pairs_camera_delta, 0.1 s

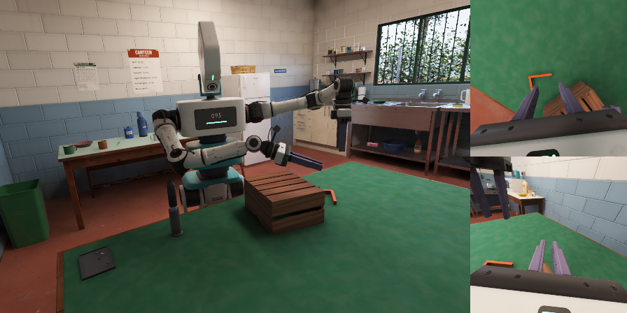R 315 35 1003, 94 32 -11, -22 32 -92, 18. L 454 -41 1143, 5 96 26, -20 27 -94, 53. Base. Camera 555, -5 -96 -26

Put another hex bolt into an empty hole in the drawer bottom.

R: position x=-21 y=-37 z=-30 rotation rx=+4.1 ry=+0.0 rz=+3.0 | L: position x=+0 y=-1 z=+0
